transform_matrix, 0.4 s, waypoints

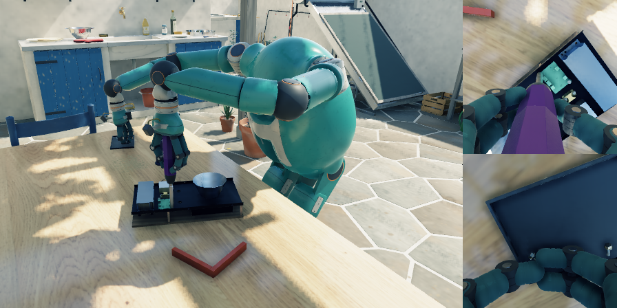R 515 -424 14, -11 10 -99, -57 -82 -2, 0, tips 0 -5 128, 12 5 130, -12 5 130. L 568 189 176, 1 2 -100, 44 -90 -1, 22, tips 0 19 145, 12 -21 146, -12 -19 146. Base. Camera 892 1031 590, -48 -78 -39, -86 52 1
right matrix: 0.814 -0.570 -0.111 0.515 -0.562 -0.821 0.100 -0.424 -0.148 -0.020 -0.989 0.014; gripper: 0.000; thumb: 0.000 -0.005 0.128; index: 0.012 0.005 0.130; middle: -0.012 0.005 0.130
left matrix: 0.899 0.438 0.014 0.568 0.438 -0.899 0.016 0.189 0.020 -0.008 -1.000 0.176; gripper: 0.022; thumb: 0.000 0.019 0.145; index: 0.012 -0.021 0.146; middle: -0.012 -0.019 0.146
base: 0.000 0.000 0.000

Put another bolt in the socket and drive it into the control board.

right matrix: 0.840 -0.533 -0.100 0.518 -0.516 -0.842 0.156 -0.411 -0.167 -0.080 -0.983 0.041; thumb: 0.000 -0.003 0.127; index: 0.012 0.003 0.129; middle: -0.012 0.003 0.129
left matrix: 0.899 0.437 0.012 0.568 0.437 -0.899 0.018 0.189 0.018 -0.011 -1.000 0.171; gripper: 0.007; thumb: 0.000 0.004 0.139; index: 0.012 -0.008 0.142; middle: -0.012 -0.008 0.143
